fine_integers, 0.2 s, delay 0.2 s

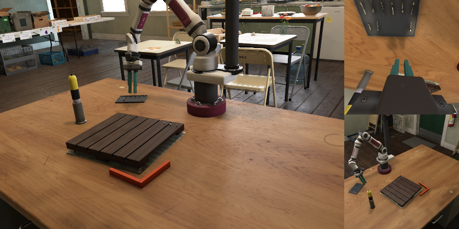R 123 -325 78, 33 17 -93, -45 89 1, 13. Camera 1049 673 506, -71 -59 -38, -62 78 -7
12338,-32486,7841,-6358,26930,1326,1297

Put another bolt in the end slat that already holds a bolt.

5251,-38814,5208,-6058,24130,2170,1298
